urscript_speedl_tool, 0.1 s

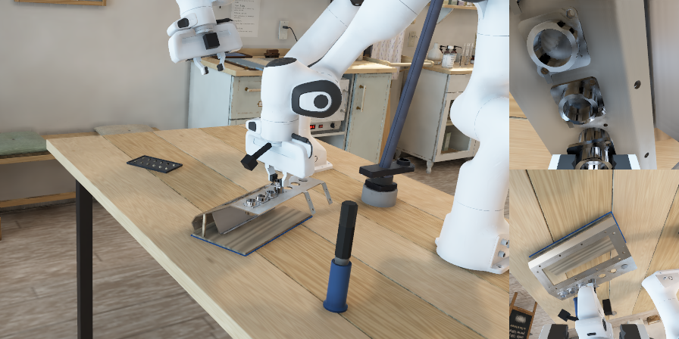R -94 244 1594, 35 90 -27, 86 -19 48, 34. L 95 454 1329, 8 99 7, -66 0 75, 24. Camera 595, 3 31 95, 100 -8 0

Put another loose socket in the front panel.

speedl(in_tool([0.000, 0.000, 0.000, 0.00, 0.00, 0.00]), a=5) # right
rq_move(146) # right
speedl(in_tool([-0.011, -0.001, 0.003, 0.05, 0.26, -0.01]), a=5) # left
rq_move(255) # left
